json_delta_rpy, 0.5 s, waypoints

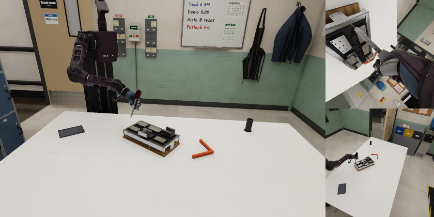R 644 -105 197, 91 -26 -33, 13 92 -37, 0, tips 30 53 86, 16 29 60, 4 28 60, -7 24 57, -18 24 55. Base. Camera 1539 -703 671, -68 61 -41, 66 75 2

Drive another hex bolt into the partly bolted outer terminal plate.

{"arm": {"position": {"x": 28.3, "y": 37.9, "z": 3.4}, "rotation": {"roll": 0.6, "pitch": -4.5, "yaw": 6.6}, "thumb": {"thumb_x": -1.1, "thumb_y": 2.0, "thumb_z": -0.9}, "index": {"index_x": 0.4, "index_y": 9.1, "index_z": -14.9}, "middle": {"middle_x": 0.0, "middle_y": 10.8, "middle_z": -10.1}, "ring": {"ring_x": -1.8, "ring_y": 11.0, "ring_z": -10.0}, "little": {"little_x": -0.7, "little_y": 10.8, "little_z": -18.1}}, "base": {"forward": 0.0, "left": -0.1, "turn_left": 0.0}}
